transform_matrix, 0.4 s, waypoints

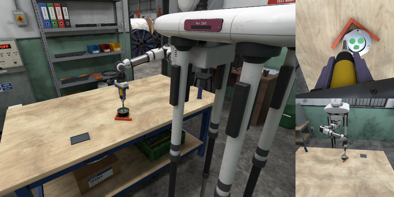R 653 178 184, 0 1 -100, 99 11 0, 33. Base. Camera -361 636 678, 75 -50 -42, -56 -83 -2
matrix: -0.110 0.994 0.001 0.653 0.994 0.110 0.010 0.178 0.010 0.002 -1.000 0.184; gripper: 0.033
base: 0.000 0.000 0.000

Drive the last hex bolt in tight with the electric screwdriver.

matrix: -0.110 0.994 0.001 0.653 0.994 0.110 0.010 0.177 0.010 0.002 -1.000 0.180; gripper: 0.000
